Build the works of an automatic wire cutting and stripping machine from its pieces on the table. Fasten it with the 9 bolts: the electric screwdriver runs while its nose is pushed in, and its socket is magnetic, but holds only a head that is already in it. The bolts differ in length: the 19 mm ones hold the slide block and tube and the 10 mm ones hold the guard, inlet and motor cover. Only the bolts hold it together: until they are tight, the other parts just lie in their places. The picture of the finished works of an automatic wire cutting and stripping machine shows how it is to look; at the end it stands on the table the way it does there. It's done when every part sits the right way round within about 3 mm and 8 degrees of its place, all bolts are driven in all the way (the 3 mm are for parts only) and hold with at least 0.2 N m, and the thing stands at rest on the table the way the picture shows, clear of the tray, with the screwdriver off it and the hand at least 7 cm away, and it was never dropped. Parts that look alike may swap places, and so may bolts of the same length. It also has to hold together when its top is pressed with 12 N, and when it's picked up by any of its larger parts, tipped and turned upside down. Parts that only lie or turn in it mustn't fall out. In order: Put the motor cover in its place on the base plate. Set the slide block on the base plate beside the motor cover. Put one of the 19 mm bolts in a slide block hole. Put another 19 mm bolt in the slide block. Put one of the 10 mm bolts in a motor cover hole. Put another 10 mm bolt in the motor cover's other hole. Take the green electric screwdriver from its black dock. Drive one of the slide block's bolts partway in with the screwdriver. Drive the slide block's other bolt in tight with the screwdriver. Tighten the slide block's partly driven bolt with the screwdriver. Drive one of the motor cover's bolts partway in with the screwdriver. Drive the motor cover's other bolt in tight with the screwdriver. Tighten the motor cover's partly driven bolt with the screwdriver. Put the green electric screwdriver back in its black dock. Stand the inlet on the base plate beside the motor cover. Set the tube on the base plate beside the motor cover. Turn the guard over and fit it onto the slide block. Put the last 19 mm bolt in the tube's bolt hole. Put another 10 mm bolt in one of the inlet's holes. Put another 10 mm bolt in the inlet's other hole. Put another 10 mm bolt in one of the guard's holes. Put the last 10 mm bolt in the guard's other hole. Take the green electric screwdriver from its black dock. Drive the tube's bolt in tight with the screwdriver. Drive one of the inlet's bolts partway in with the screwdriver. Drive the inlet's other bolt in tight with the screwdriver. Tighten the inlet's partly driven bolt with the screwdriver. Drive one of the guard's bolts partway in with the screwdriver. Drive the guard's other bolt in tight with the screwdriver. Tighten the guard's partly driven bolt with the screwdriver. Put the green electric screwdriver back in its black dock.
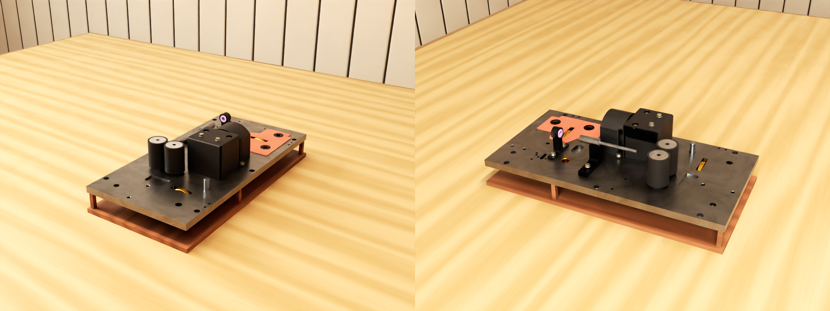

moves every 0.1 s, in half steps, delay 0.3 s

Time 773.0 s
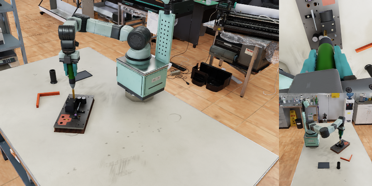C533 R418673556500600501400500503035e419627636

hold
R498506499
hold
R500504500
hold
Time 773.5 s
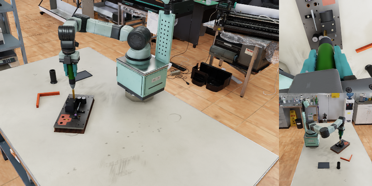C533 R418673556500600501400500503035e419628636

R500506500
hold
hold
hold
hold
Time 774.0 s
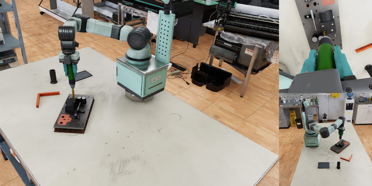C533 R418674556500600501400500503035e419628636

hold
hold
hold
hold
R500506500
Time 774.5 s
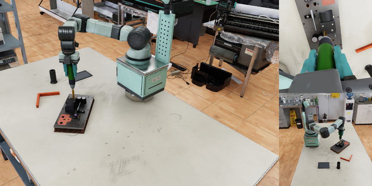C533 R418674556500600501400500503035e419628636

hold
hold
hold
hold
hold
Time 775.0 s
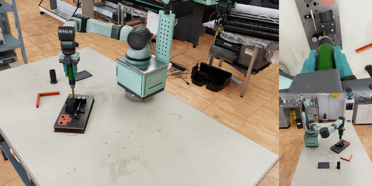C533 R418674556500600501400500503035e419628636

hold
hold
hold
hold
hold
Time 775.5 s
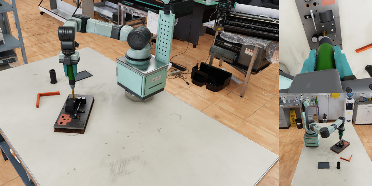C533 R418674556500600501400500503035e419628636

hold
hold
hold
hold
hold
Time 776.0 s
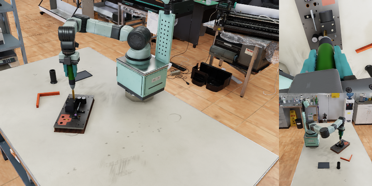C533 R418674556500600501400500503035e419628636

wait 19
R500502500
R500500500
R500494500
R500482500
R496470499e499500496
R492458500e495518488
R486460498e489560474
R481472500e488592458
R485488500500502500500
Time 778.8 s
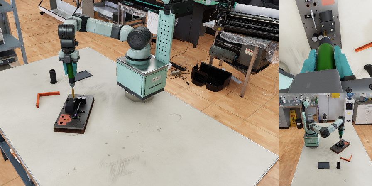C533 R418671556500600501400500503035e419627636

Re498526487
hold
hold
hold
hold
